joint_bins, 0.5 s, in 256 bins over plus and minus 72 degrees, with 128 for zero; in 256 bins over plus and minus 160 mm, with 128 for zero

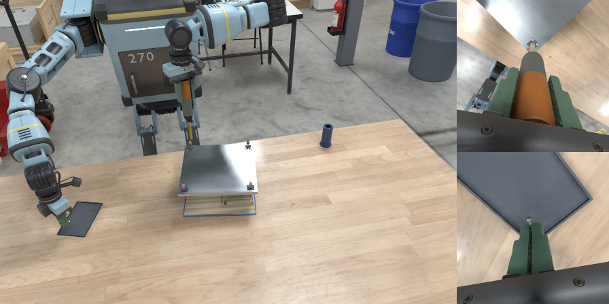R joints 95 33 -119 53 -74 58 -115, 574 -362 35, 0 0 -100, 74 67 0, 1. L joints 124 29 -97 112 -74 86 103, 394 89 340, 0 0 -100, 37 -93 0, 34. Torso joints 486. Base. Camera 1445 56 927, -77 12 -62, 18 98 -4

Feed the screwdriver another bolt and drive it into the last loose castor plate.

124 125 129 122 129 126 126 38 128 128 128 128 128 128 128 2 128 128 128 128
